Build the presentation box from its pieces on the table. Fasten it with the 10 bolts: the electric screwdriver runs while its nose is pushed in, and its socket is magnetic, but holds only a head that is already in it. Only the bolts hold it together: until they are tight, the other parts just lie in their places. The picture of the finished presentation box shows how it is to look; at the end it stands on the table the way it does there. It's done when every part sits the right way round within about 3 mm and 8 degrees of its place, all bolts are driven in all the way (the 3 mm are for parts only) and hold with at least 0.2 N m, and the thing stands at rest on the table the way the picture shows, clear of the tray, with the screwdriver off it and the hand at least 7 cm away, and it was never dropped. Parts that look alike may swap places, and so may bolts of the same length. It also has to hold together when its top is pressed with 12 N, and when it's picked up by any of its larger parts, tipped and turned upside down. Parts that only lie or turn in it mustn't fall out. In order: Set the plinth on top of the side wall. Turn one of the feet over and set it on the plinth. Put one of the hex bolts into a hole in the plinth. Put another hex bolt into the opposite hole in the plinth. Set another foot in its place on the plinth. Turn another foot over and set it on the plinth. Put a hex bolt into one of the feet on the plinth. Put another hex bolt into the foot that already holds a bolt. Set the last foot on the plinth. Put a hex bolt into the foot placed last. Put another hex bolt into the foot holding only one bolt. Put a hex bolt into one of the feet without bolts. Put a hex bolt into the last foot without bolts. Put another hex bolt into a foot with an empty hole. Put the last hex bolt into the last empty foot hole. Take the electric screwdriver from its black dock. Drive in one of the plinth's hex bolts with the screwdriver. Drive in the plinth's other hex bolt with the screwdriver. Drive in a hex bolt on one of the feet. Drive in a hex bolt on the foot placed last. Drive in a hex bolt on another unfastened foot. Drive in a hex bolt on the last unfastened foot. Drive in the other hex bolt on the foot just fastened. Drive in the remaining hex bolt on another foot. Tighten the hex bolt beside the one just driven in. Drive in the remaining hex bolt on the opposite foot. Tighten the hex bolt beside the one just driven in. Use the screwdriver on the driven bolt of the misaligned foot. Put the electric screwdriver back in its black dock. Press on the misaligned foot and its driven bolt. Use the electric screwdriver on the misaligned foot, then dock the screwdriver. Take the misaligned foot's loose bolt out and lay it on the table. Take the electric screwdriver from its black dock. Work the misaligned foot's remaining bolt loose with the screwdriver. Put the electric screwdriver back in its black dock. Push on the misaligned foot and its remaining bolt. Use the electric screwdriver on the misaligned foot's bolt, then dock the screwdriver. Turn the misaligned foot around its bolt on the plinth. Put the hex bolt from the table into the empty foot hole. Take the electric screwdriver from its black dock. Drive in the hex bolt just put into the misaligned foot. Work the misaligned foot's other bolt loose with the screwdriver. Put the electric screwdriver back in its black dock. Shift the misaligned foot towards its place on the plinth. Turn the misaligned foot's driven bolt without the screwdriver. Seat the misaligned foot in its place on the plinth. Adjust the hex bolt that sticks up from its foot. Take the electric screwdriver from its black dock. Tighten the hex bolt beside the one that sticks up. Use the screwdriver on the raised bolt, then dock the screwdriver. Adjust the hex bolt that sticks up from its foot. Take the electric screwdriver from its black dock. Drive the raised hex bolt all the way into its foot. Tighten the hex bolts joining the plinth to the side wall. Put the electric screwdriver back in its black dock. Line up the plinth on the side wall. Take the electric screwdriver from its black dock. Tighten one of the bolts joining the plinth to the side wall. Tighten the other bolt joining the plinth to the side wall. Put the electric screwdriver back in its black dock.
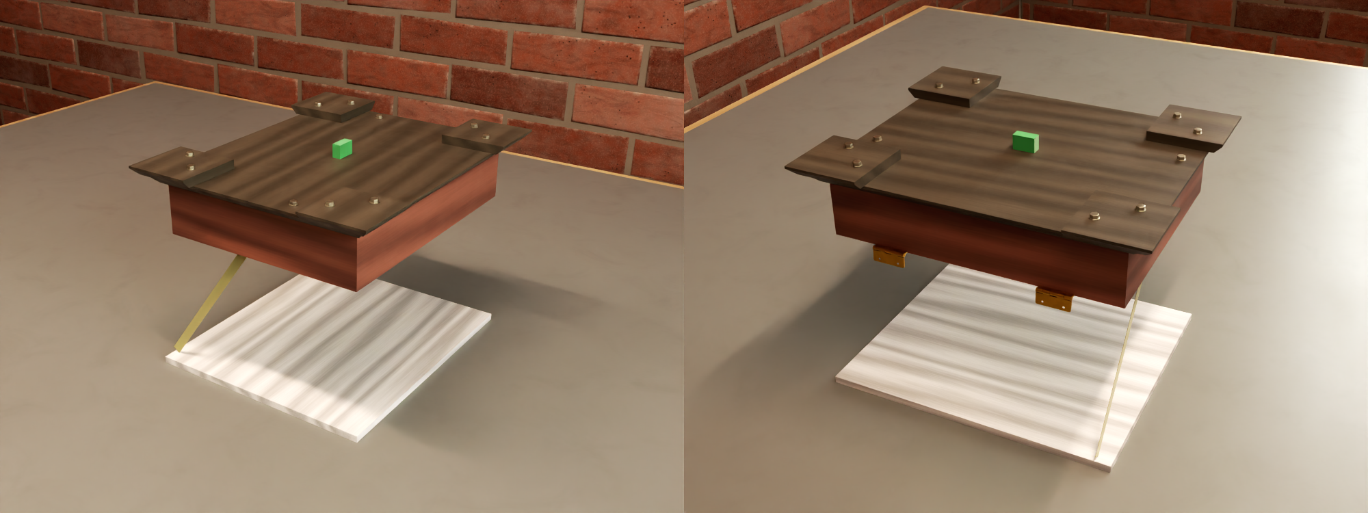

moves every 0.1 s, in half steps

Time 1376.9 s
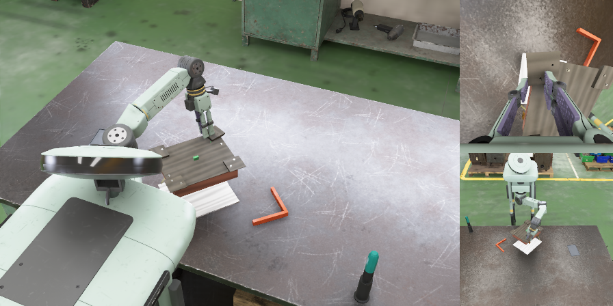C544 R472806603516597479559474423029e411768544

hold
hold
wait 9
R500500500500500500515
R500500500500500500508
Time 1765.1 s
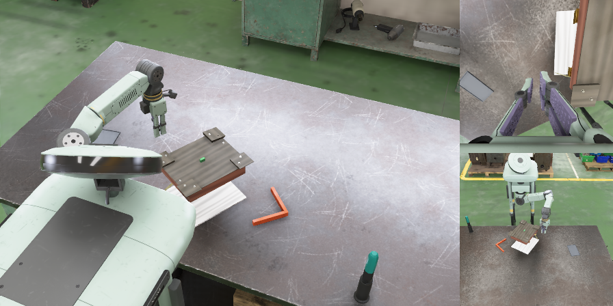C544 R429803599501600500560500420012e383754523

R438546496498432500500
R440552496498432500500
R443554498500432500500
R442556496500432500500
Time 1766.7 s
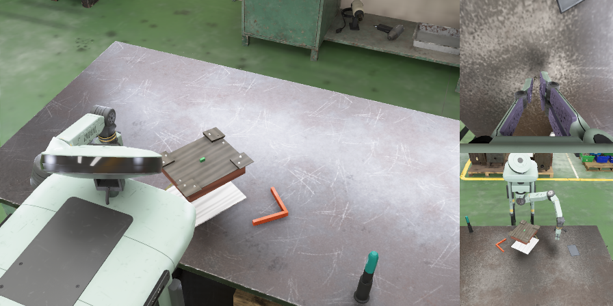C544 R385846597500600500564500577012e366765510

R490520500500488500500
R496512499
hold
hold
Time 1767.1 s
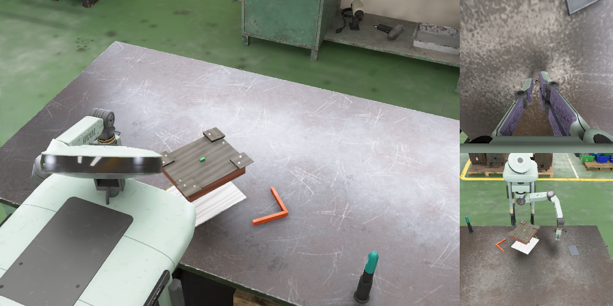C544 R384848596500600500561500579012e365766510

hold
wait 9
R500502500500500500503
R500506502
R500512502500500500497
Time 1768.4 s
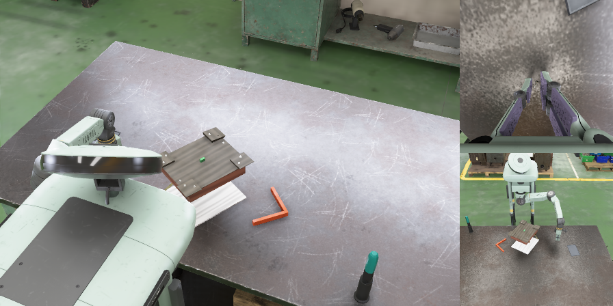C544 R384849597500600500561500579015e365767510

R500516502
R500518500
R500516502
R500514502
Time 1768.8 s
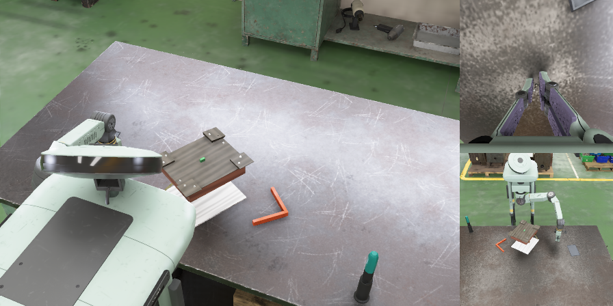C544 R384852597500600500561500579011e365768511

R498512500
R498510500
R500506500
hold
hold
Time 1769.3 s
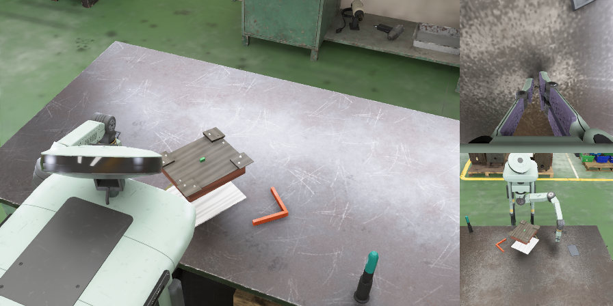C544 R384853597500600500561500579011e365769511

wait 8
R500504498500500500495
R500504498500500500495
R500504500500500498490
hold
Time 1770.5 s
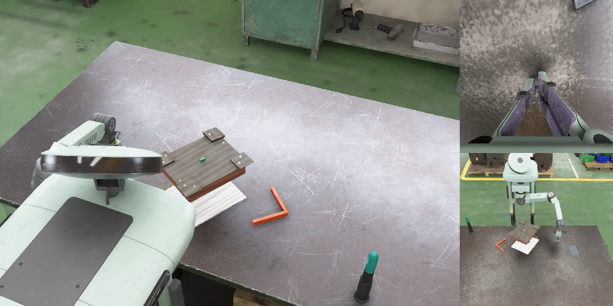C544 R384854597500600500561500579006e365769511

R502502502500500500500
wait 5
R500502500
hold
hold
hold
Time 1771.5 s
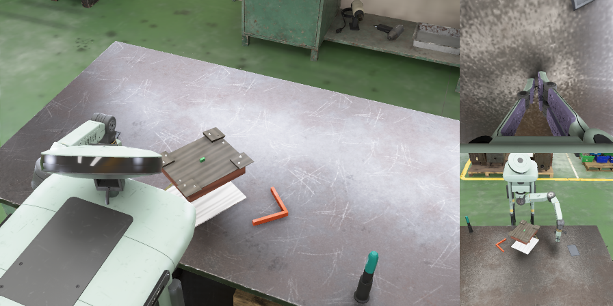C544 R384854597500600500561500579006e365769511

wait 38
R500494500
R502484500
R506468501499506496500
R514452502501514492500
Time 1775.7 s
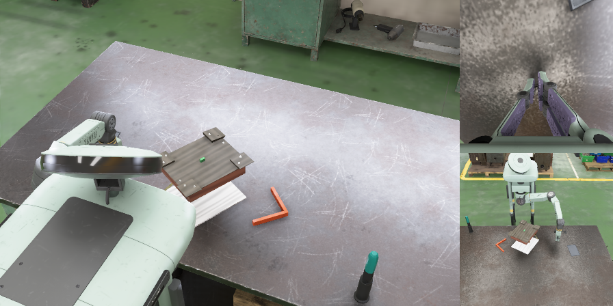C544 R384852597500600500562500579006e365768511

R531438503501526484500
R545432504502536477500
R562430506503546469500
R570430504506554464500
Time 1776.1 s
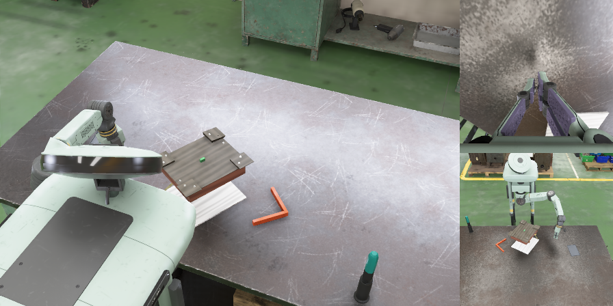C544 R393837598516599499578488561005e365767510

R574430504510558462500
R576430503514556461500
R576430505518556460500
R578428505522556460500
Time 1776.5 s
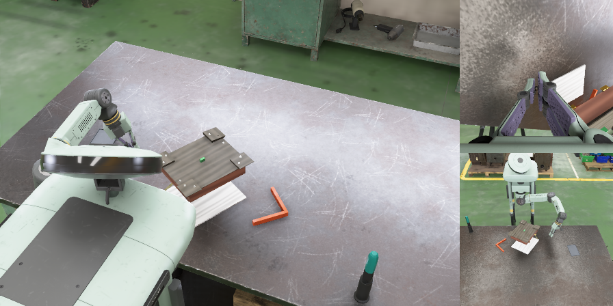C544 R407824598538592497589464529005e365772512

R574430504524552461500
R576430503528550461500
R574434504530546460500
R578438505534546460500
